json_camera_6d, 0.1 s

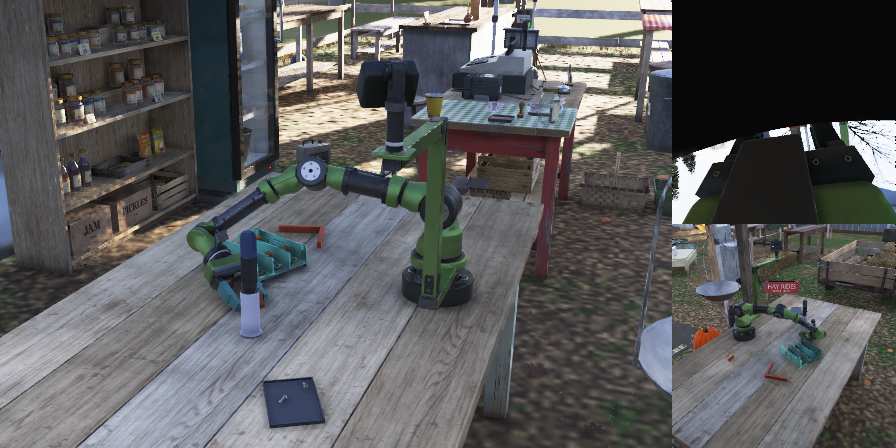R -197 172 1789, 58 64 -50, 76 -21 62, 62. Camera 771, 1 -94 -33
{"arm": {"position": [-0.197, 0.172, 1.789], "rotation": [-0.293, 0.738, 0.608, 0.761, -0.205, 0.616], "gripper": 0.062}}

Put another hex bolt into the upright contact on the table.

{"arm": {"position": [-0.197, 0.170, 1.789], "rotation": [-0.294, 0.736, 0.610, 0.761, -0.206, 0.615], "gripper": 0.062}}
